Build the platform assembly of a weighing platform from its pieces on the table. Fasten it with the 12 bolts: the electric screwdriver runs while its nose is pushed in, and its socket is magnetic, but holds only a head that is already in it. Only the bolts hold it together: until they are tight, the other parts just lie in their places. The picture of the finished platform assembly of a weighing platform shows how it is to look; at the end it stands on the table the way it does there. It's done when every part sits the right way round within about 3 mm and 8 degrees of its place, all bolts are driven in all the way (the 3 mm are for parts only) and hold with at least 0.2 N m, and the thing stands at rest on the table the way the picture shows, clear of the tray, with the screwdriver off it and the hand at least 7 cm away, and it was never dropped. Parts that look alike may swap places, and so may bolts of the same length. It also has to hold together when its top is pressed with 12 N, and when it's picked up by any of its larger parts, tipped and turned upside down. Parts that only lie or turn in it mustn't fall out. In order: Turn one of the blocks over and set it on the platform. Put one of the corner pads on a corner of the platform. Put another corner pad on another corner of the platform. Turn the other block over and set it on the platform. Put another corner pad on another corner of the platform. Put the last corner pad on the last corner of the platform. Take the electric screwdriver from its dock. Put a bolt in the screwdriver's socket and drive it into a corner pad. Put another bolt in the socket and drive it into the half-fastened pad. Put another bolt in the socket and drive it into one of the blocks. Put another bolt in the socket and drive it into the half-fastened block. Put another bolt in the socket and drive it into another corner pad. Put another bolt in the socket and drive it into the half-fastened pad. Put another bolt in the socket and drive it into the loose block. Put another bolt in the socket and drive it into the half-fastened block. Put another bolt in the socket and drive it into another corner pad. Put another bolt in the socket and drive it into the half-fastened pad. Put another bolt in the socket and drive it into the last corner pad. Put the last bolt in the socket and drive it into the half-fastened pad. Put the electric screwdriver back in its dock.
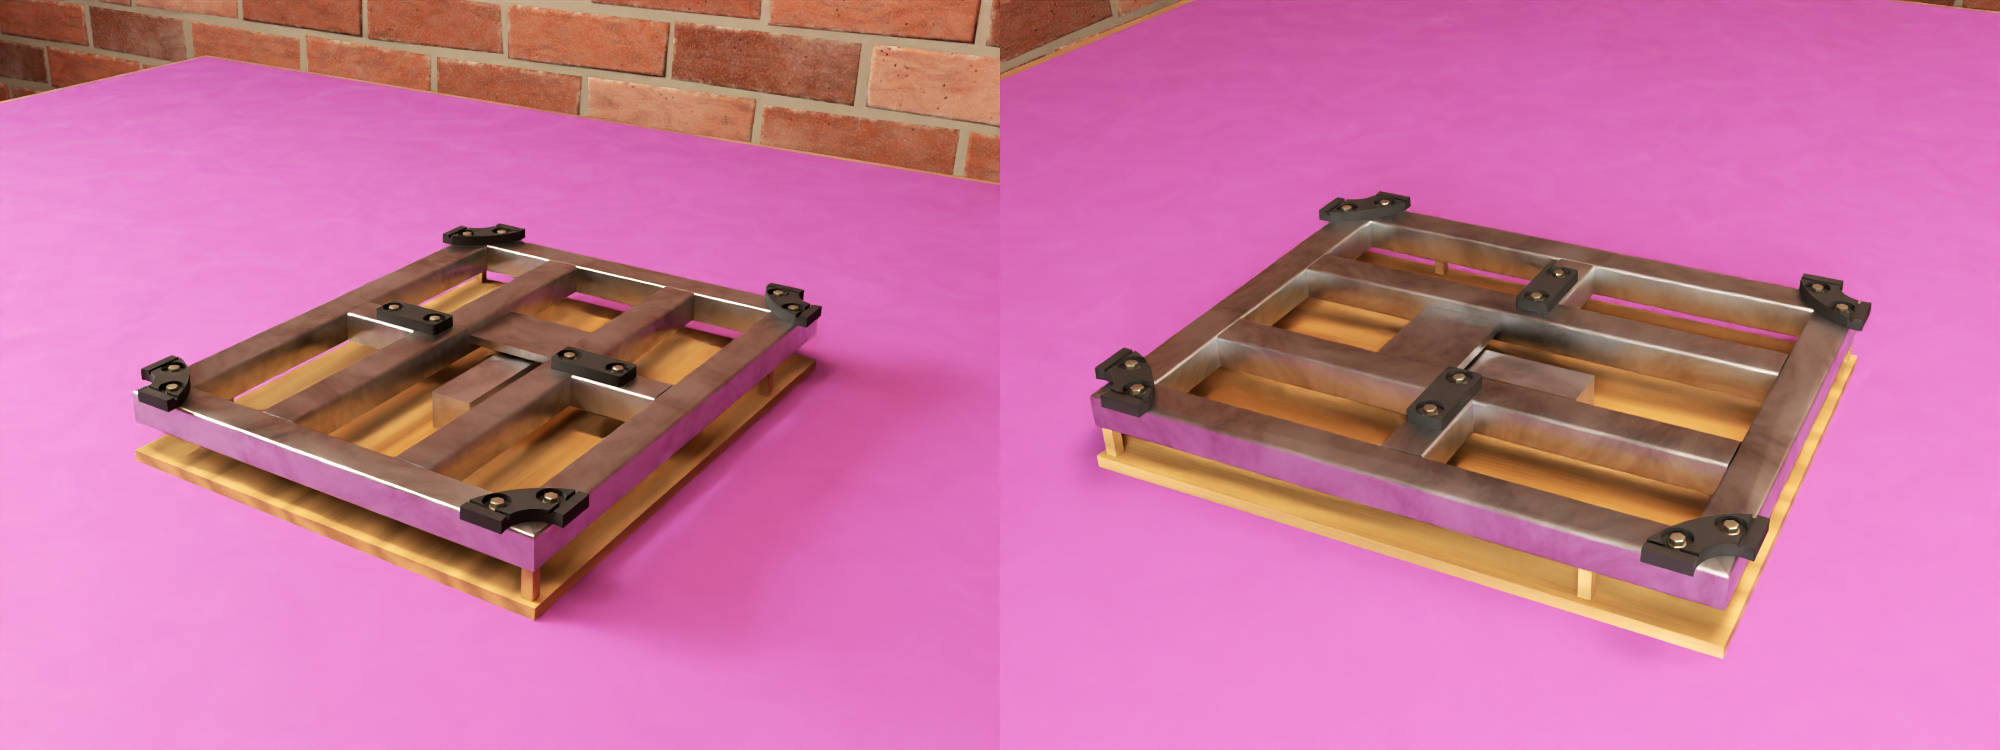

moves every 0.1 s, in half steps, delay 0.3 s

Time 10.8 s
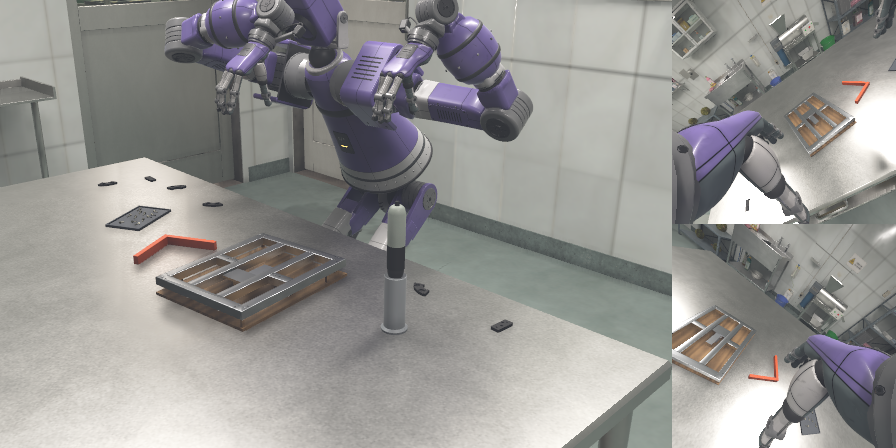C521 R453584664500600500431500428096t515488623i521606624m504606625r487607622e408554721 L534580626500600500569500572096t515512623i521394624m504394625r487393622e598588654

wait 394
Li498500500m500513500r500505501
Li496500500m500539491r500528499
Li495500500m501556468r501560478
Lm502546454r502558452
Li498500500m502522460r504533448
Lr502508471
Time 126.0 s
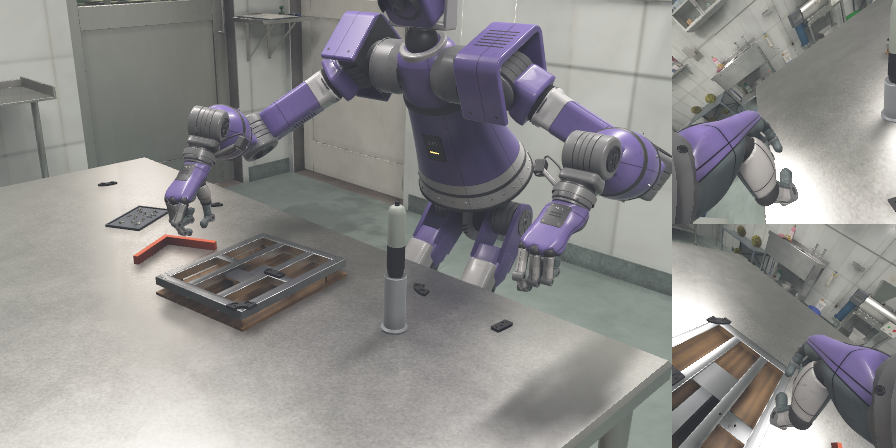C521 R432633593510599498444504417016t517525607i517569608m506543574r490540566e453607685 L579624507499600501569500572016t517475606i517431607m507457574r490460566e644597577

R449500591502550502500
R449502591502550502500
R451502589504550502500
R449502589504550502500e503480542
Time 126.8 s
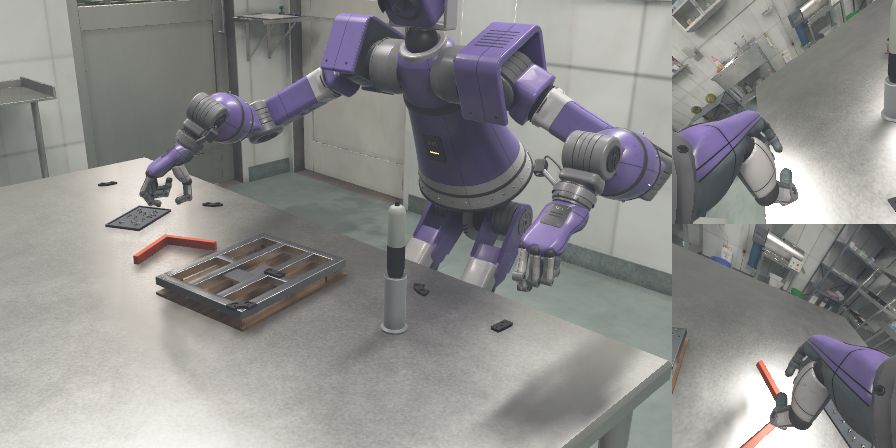C521 R410633633504600494402503479016t517525607i517569608m506543574r490540566e455603711 L579624507499600501569500572016t517475606i517431607m507457574r490460566e644597577

R451500589504550500500
R449500591504550500500
R449500591504550502500e498484512
R449500591504550502500
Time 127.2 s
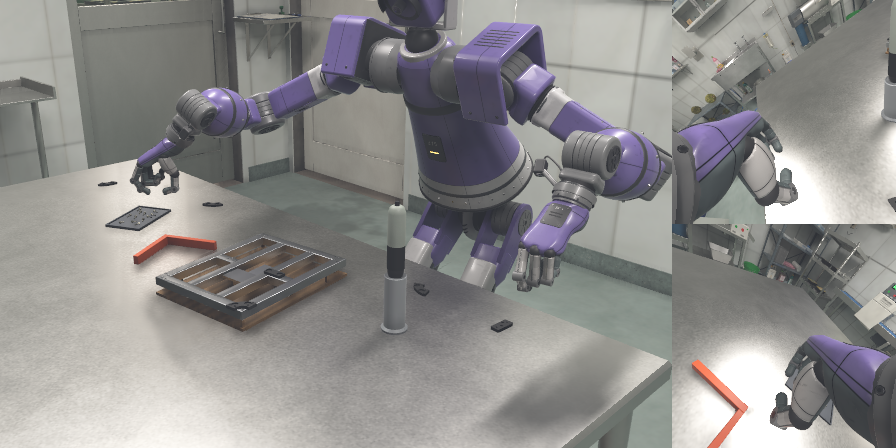C521 R399633653501600495401502517016t517525607i517569608m506543574r490540566e457599718 L579624507499600501569500572016t517475606i517431607m507457574r490460566e644597577

R451500585504550500500
R449500589502550500500
R449500589502548500500
R449500589504544500500
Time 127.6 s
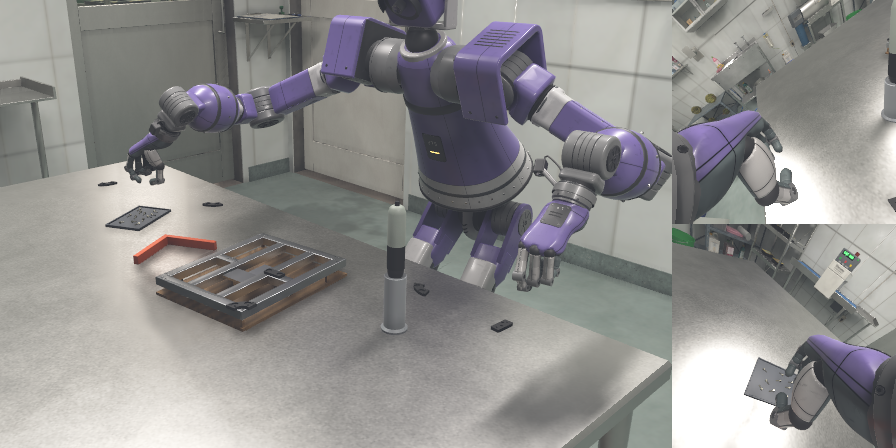C521 R388633673500600497415501552016t517525607i517569608m506543574r490540566e456596720 L579624507499600501569500572016t517475606i517431607m507457574r490460566e644597577

R451500585504538500500
R455500577502530500500
R461500567502522500500
R467500556502516500500
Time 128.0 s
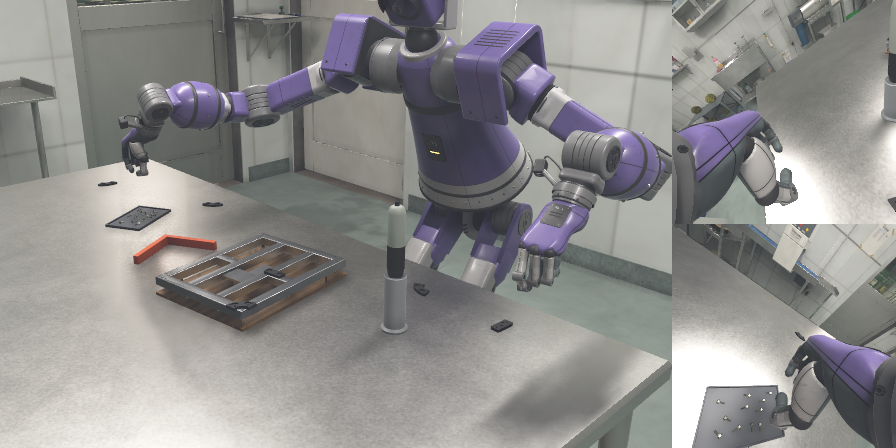C521 R377633692500600498439501579016t517525607i517569608m506543574r490540566e454595717 L579624507500600501569500572016t517475606i517431607m507457574r490460566e644597577

R473500542502508500500
R484500522502504502500
R494500508
hold
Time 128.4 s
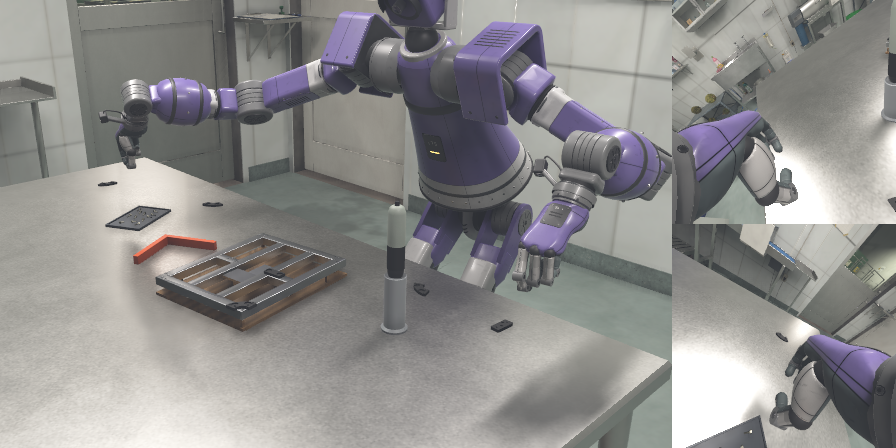C521 R368633708500600499455501589016t517525607i517569608m506543574r490540566e451592713 L579624507500600501569500572016t517475606i517431607m507457574r490460566e644597577

hold
hold
B500499500
B499496500
B498491500
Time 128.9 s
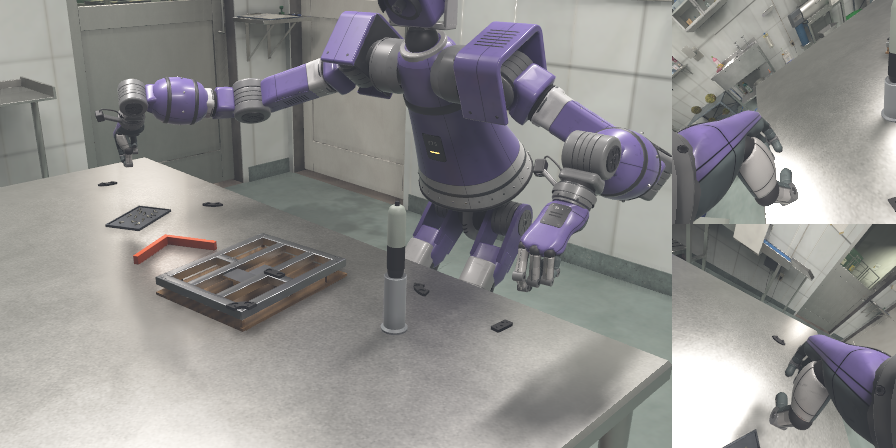C521 R366633711500600500457500590016t517525607i517569608m506543574r490540566e450591712 L579624507500600501569500572016t517475606i517431607m507457574r490460566e644597577

B496485500
B495479500
B494475500
B493472500
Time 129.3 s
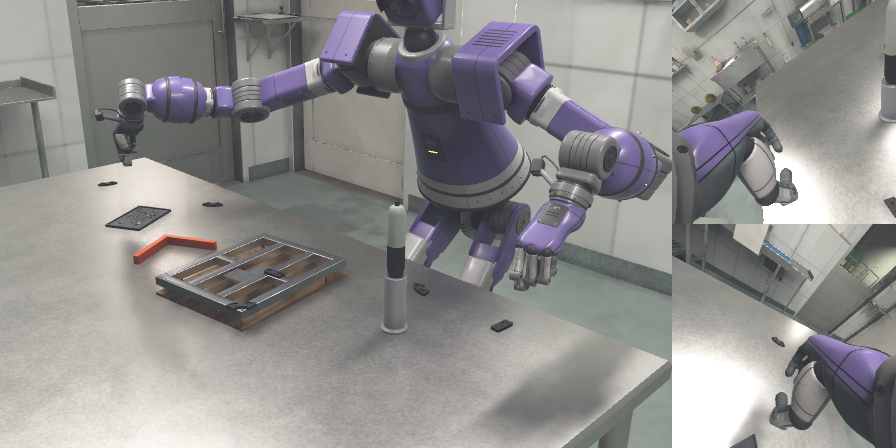C521 R365632713499600500457500590016t517525607i517569608m506543574r490540566e449591713 L578624509499600501569500572016t517475606i517431607m507457574r490460566e643597578

B492468500
B491466500
B491464500
B491465500
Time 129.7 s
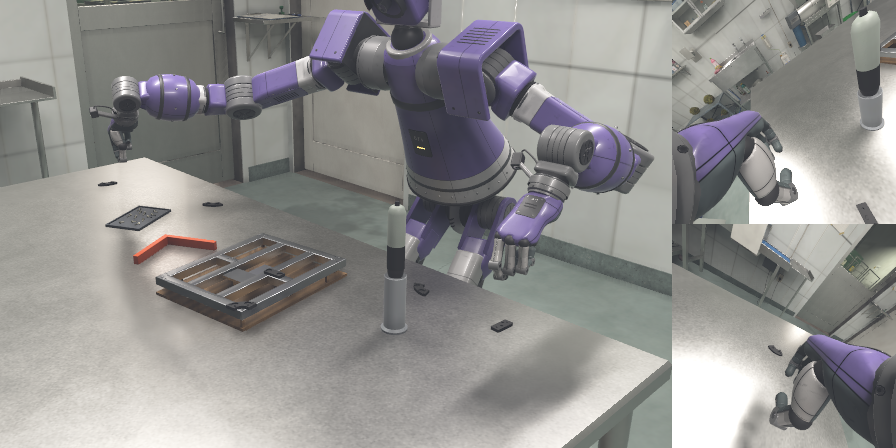C521 R359633723500600500457500590016t517525607i517569608m506543574r490540566e443591722 L572624519500600501569500572016t517475606i517431607m507457574r490460566e637597587

B491465500
B491466500
B492467500
B493470500
